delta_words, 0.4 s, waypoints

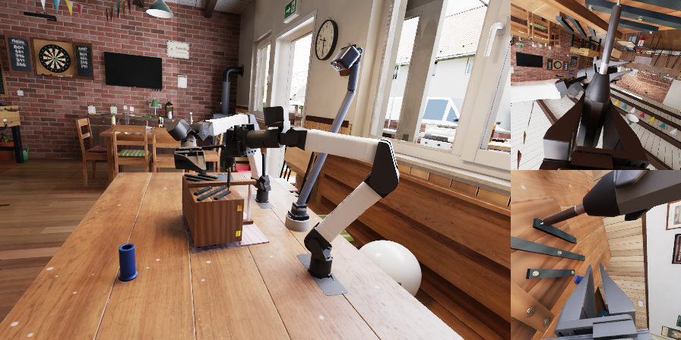R -155 228 862, 26 39 -89, 3 -92 -39, 14. L -76 171 880, -87 17 47, -48 0 -88, 34. Camera 483, 2 24 97, 100 -7 0

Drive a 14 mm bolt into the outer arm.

L left 1 down 2 tipaway 0 close 11
